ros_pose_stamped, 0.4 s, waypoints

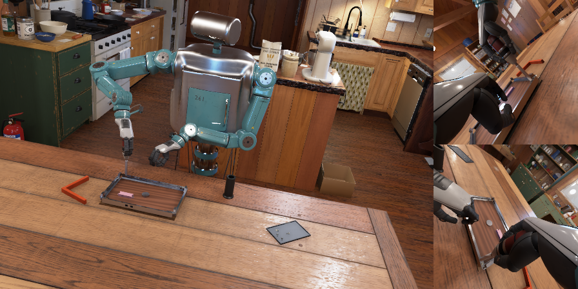R 432 -278 151, -2 -4 -100, 87 49 -4, 25, tips 15 25 124, 24 66 125, 7 66 124. L 393 -162 75, 37 -22 -91, -78 46 -42, 2, tips 17 -35 107, 18 -60 108, 6 -43 74. Base. Camera 1767 234 911, -89 -9 -44, -16 98 12
right_pose: {position: {x: 0.4324, y: -0.2779, z: 0.1515}, orientation: {x: 0.506, y: 0.862, z: -0.021, w: 0.001}}
right_gripper: {position: 0.0253}
right_thumb: {thumb_x: 0.0155, thumb_y: 0.0254, thumb_z: 0.1242}
right_index: {index_x: 0.0237, index_y: 0.0658, index_z: 0.1250}
right_middle: {middle_x: 0.0065, middle_y: 0.0656, middle_z: 0.1244}
left_pose: {position: {x: 0.3930, y: -0.1620, z: 0.0751}, orientation: {x: -0.483, y: 0.848, z: -0.189, w: 0.108}}
left_gripper: {position: 0.0019}
left_thumb: {thumb_x: 0.0174, thumb_y: -0.0346, thumb_z: 0.1067}
left_index: {index_x: 0.0182, index_y: -0.0598, index_z: 0.1083}
left_middle: {middle_x: 0.0062, middle_y: -0.0433, middle_z: 0.0742}
base: {forward: 0.0000, left: 0.0000, turn_left: 0.000}

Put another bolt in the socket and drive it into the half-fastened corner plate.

right_pose: {position: {x: 0.4309, y: -0.2785, z: 0.1432}, orientation: {x: 0.506, y: 0.862, z: -0.021, w: -0.001}}
right_gripper: {position: 0.0106}
right_thumb: {thumb_x: 0.0183, thumb_y: 0.0584, thumb_z: 0.1112}
right_index: {index_x: 0.0217, index_y: 0.0528, index_z: 0.1210}
right_middle: {middle_x: 0.0059, middle_y: 0.0526, middle_z: 0.1185}
left_pose: {position: {x: 0.3931, y: -0.1620, z: 0.0750}, orientation: {x: -0.483, y: 0.848, z: -0.189, w: 0.107}}
left_gripper: {position: 0.0021}
left_thumb: {thumb_x: 0.0174, thumb_y: -0.0347, thumb_z: 0.1067}
left_index: {index_x: 0.0179, index_y: -0.0594, index_z: 0.1080}
left_middle: {middle_x: 0.0061, middle_y: -0.0434, middle_z: 0.0742}
base: {forward: 0.0001, left: -0.0001, turn_left: 0.000}
